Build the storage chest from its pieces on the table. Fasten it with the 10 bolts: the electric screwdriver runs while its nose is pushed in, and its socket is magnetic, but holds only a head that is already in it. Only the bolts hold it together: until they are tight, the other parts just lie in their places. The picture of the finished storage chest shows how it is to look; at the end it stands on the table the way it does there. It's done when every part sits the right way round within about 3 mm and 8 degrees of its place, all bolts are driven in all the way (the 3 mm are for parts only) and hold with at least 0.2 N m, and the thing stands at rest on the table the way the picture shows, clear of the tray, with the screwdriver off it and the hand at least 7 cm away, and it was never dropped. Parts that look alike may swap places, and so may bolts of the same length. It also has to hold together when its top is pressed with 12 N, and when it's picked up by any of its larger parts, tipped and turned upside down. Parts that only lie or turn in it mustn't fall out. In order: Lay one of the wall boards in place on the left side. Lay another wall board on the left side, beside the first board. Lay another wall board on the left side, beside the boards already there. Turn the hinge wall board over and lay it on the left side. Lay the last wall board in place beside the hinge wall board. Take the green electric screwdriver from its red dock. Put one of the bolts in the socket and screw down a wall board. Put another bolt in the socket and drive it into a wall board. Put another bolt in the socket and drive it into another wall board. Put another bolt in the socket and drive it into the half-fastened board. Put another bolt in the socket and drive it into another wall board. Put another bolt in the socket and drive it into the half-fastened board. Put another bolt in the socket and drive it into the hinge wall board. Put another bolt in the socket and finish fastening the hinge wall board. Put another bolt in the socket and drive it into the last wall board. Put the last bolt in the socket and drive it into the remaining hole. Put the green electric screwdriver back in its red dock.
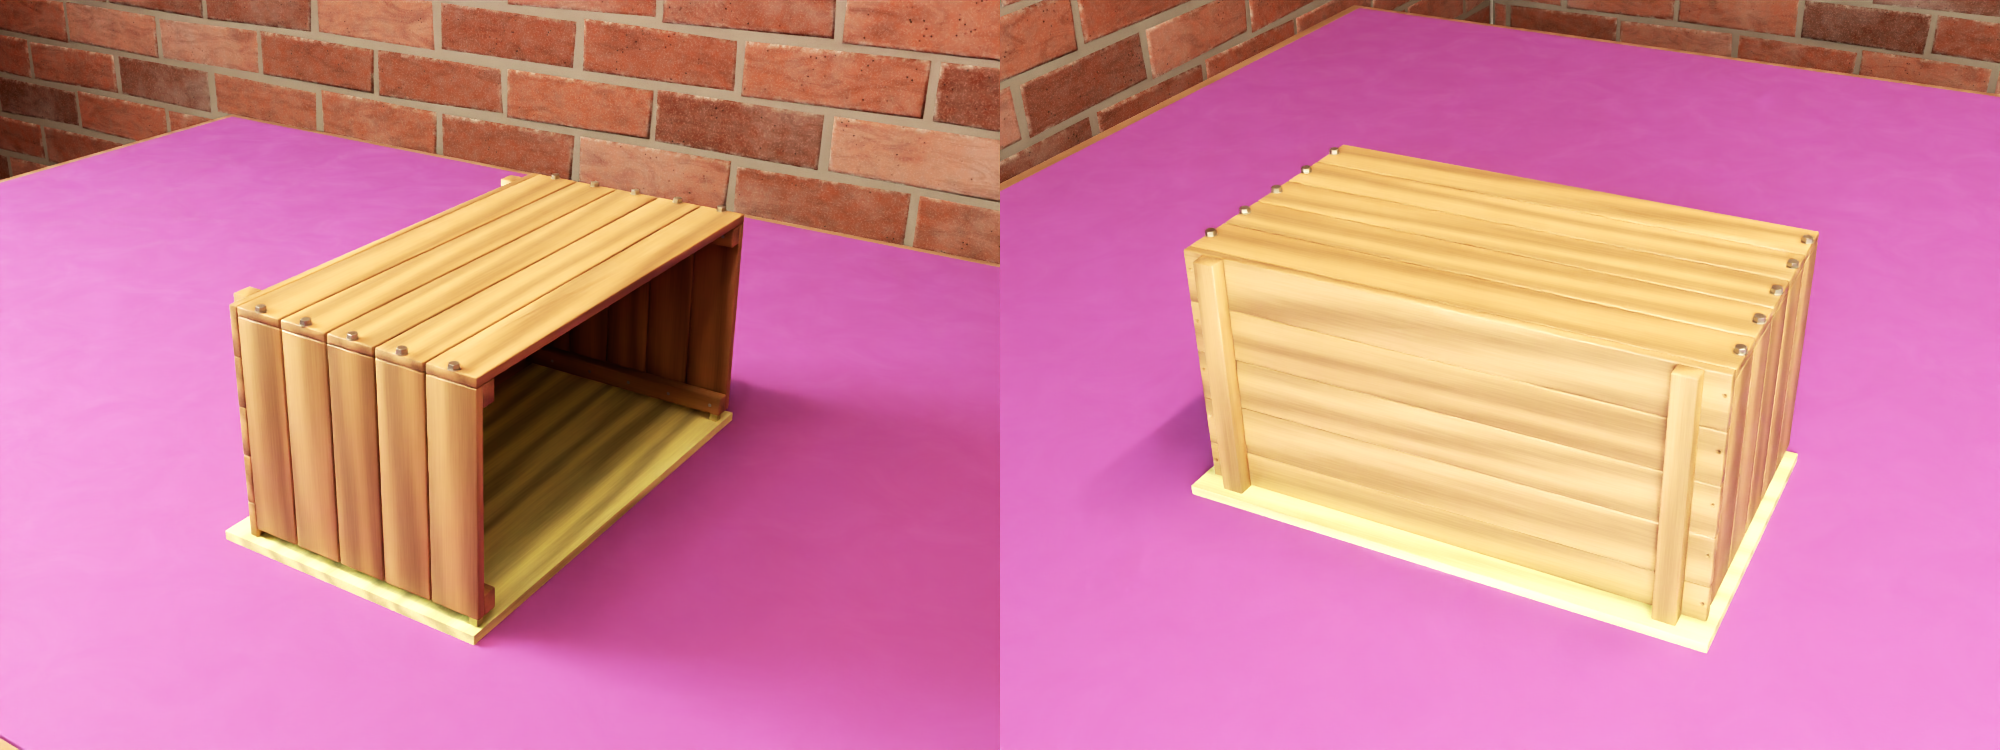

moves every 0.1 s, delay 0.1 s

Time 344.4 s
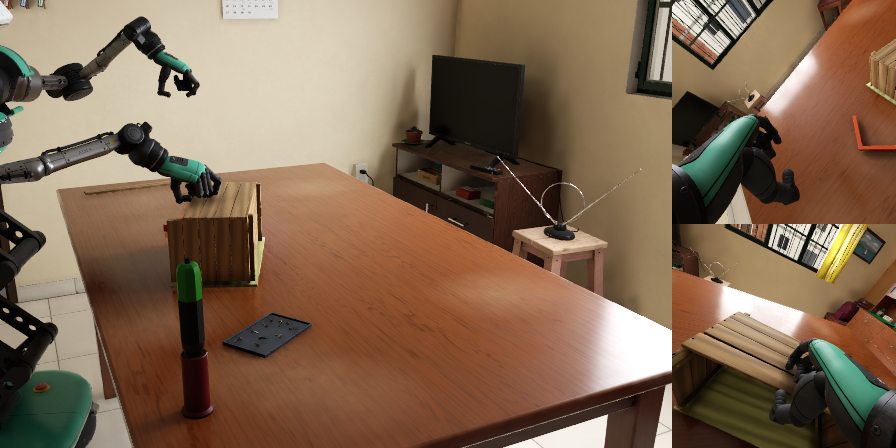C518 R420608634518594528598480505020t517522606i517571607m506544570r490541562l479540556e327577558 L384564750500600500400500490026t516482606i516425607m506456574r490460566l479461559e295556786

R502500500
R502500500
R502500500m500500501r500500501l500499501
R502500500
R502499500
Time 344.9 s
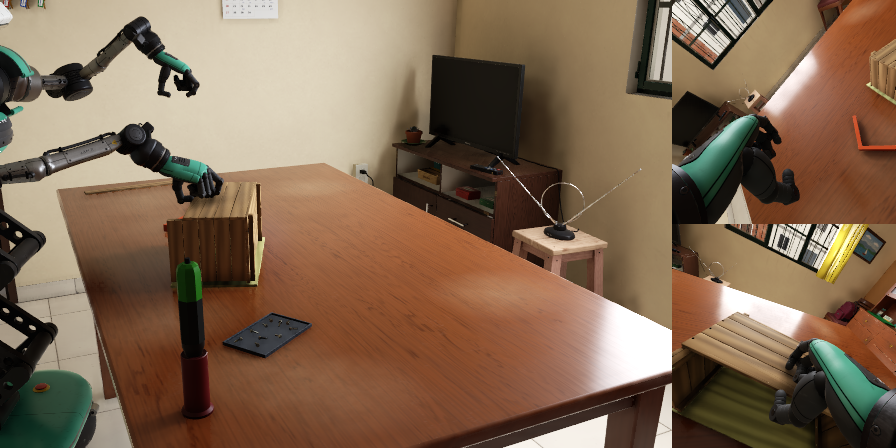C518 R421608633518594528598480505020t517522607i517571607m506544571r490541563l479539558e328577558 L384564750500600500400500490026t516482606i516425607m506456574r490460566l479461559e295556786

hold
R500500500
R499500500
R498500500
hold
Rm500500501
Rm500500502r500500501l500500501
Rr500499502
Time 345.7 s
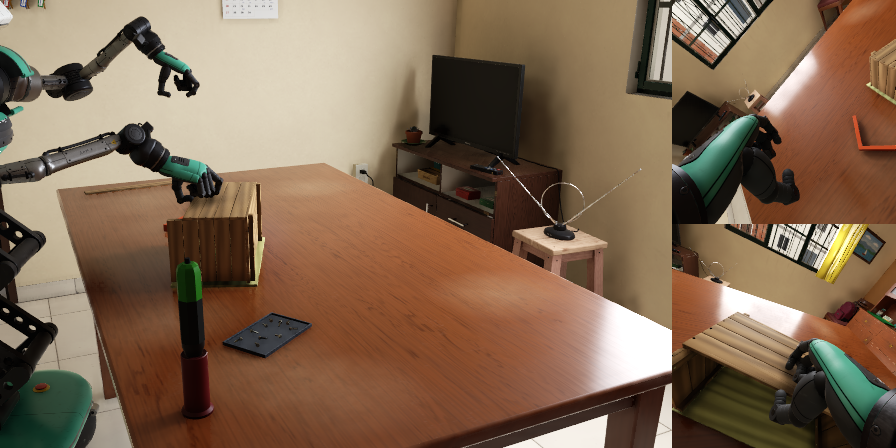C518 R420608634518594528598480505020t517522606i517571607m506544573r490541564l479539558e327577558 L384564750500600500400500490026t516482606i516425607m506456574r490460566l479461559e295556786

Rm500500502l500500501
Rl500500501
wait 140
R500499500 L499500501
R500492500 L495504505500496499500
R501484500 L491509509500491499500
R500479500e504490498 L486515514499487499500
R499480499 L482519517499483498500
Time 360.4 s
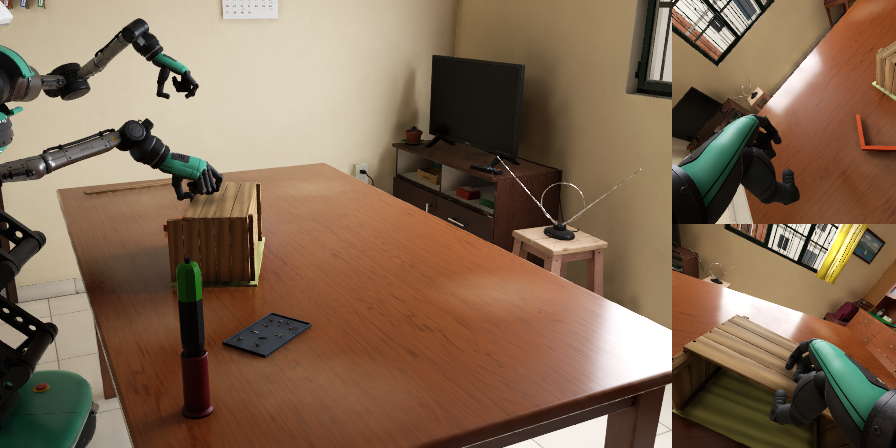C518 R421605633518594528598480505020t517522606i517571607m506544574r490540566l479539559e328576558 L383566751501600500401501484026t516482606i516425607m506456574r490460566l479461559e292556787

R498487499 L480522519499481498500
L480522518499481498500
L481522519499481499500
L481522520499481498500
L480523520499481498500
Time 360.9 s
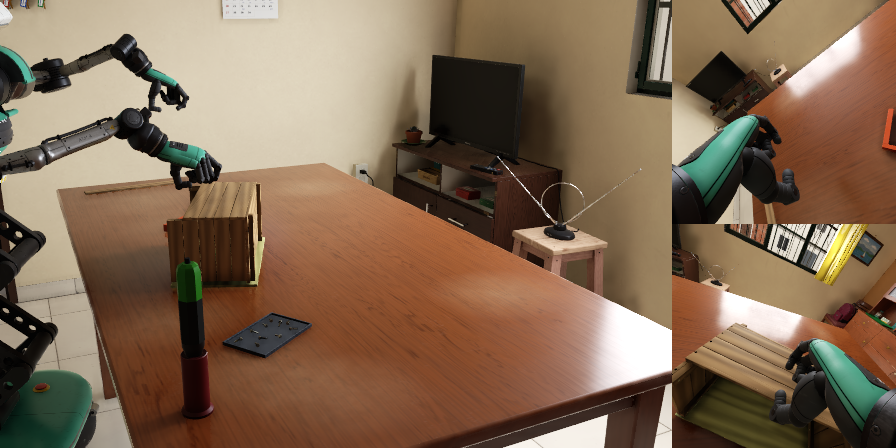C518 R420600633518594528598480505020t517522606i517571607m506544574r490540566l479539559e329574557 L373577761505600499411504454026t516482606i516425607m506456574r490460566l479461559e276551790

L478524519499481499500
L479524519499481499500
L480524518499481498500
L480523519499481498500
L479523519499481499500
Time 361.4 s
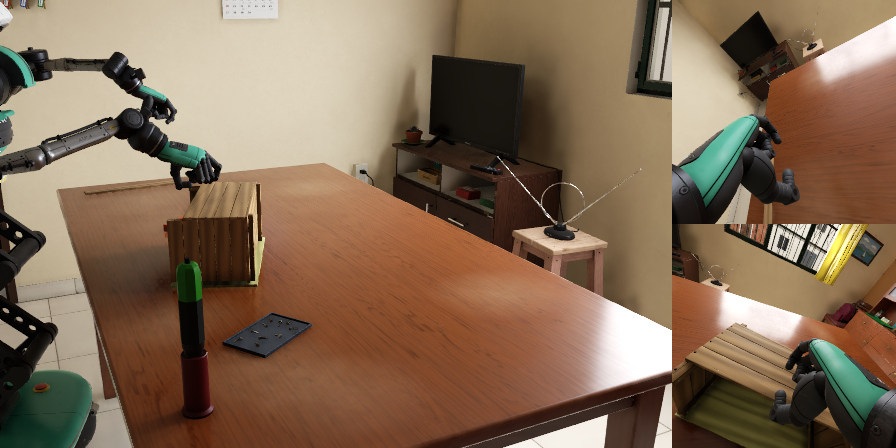C518 R420600633518594528598480505020t517522606i517571607m506544574r490540566l479539559e329574557 L363589771509600499433505426026t516482606i516425607m506456574r490460566l479461559e264543790

L479524520499481499500
L481525520500481498500
L482524520500481498500
L483523519499481499500
L482522519499481499500e498502500
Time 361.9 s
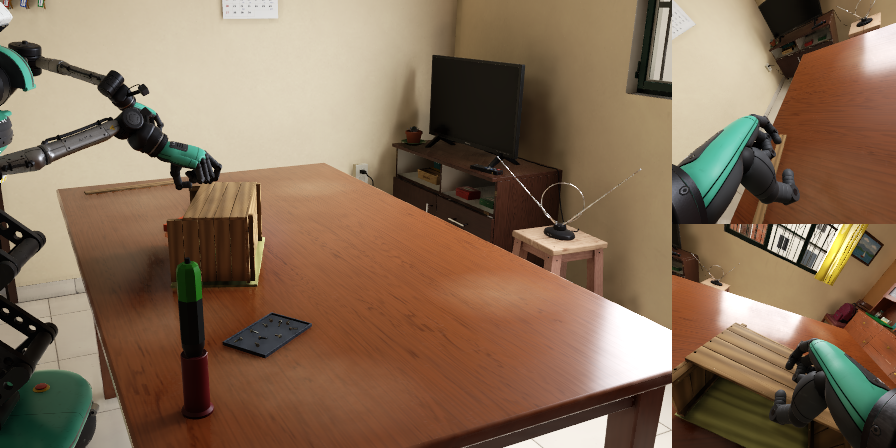C518 R420600633518594528598480505020t517522606i517571607m506544574r490540566l479539559e329574557 L353602781512599501461506408026t516482606i516425607m506456574r490460566l479461559e259539789

L481523519499481498500
L482523519499481498500
L482524519499481499500
L482523519499481499500
L481523520500481498500
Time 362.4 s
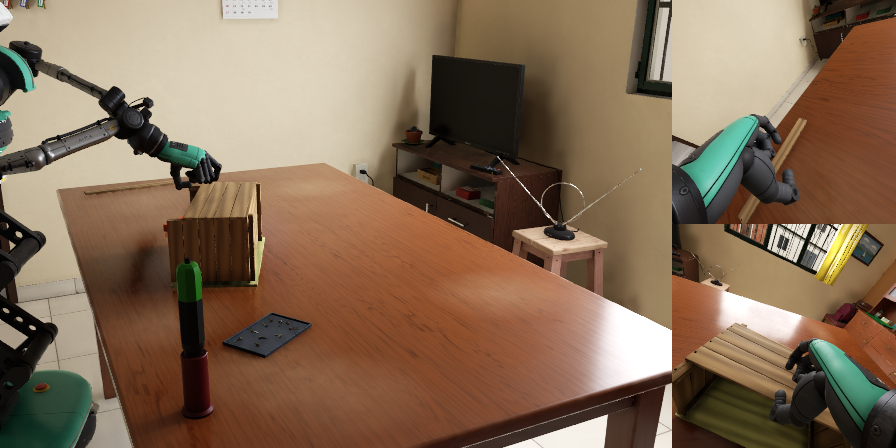C518 R420600633518594528598480505020t517522606i517571607m506544574r490540566l479539559e329574557 L343614791515599503495504400026t516482606i516425607m506456574r490460566l479461559e258539789

L481522520500481498500
L482522520499481498500
L481522520499481498500
L481522520499481498500
L481525518499482499500
